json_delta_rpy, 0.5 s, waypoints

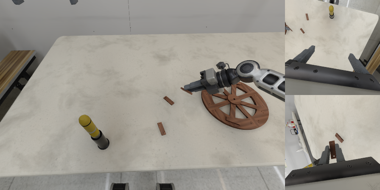R 476 -203 113, 20 71 -67, 0 -68 -73, 19. L 444 209 456, 0 0 -100, 0 100 0, 110. Base. Head 0 53. Camera 114 0 548, 60 0 -80, 0 -100 0

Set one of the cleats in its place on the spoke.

{"right": {"position": {"x": 33.6, "y": -79.2, "z": -25.2}, "rotation": {"roll": -26.9, "pitch": -12.4, "yaw": -15.3}, "grip": 0.08}, "left": {"position": {"x": 0.1, "y": -0.1, "z": -0.1}}, "base": {"forward": -0.1, "left": 0.0, "turn_left": 0.0}, "head": {"pan": -0.1, "tilt": 0.0}}
